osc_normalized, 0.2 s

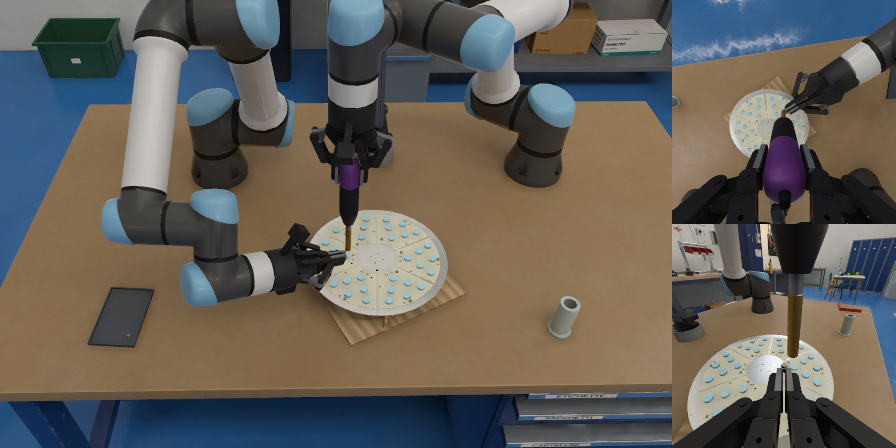R 527 -124 168, -46 84 -29, 88 48 0, 2. L 521 -97 383, 0 -1 -100, -14 -99 1, 35. Camera 1305 -138 1034, -71 2 -70, 2 100 0

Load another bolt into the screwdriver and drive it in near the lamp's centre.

[-0.006, 0.019, 0.002, 0.018, -0.002, 0.023, 1.00, 0.000, 0.000, 0.000, 0.000, 0.000, 0.000, 0.41]
